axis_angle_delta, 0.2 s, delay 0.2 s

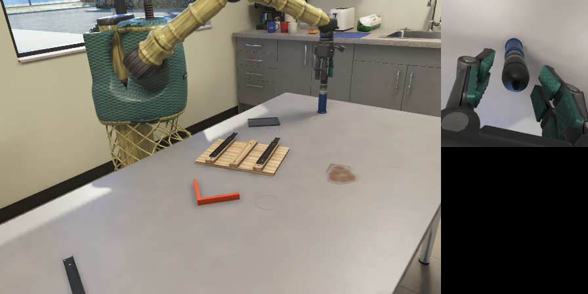R 889 23 948, -1 -2 -100, -49 -87 2, 61. Base. Camera 776 -1711 1374, -21 88 -42, 98 21 -6

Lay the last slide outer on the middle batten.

position: 0.0 -0.2 5.4; rotation: -0.53 0.84 0.07 0.1; gripper: 6.2
base: 0.0 0.0 0.0
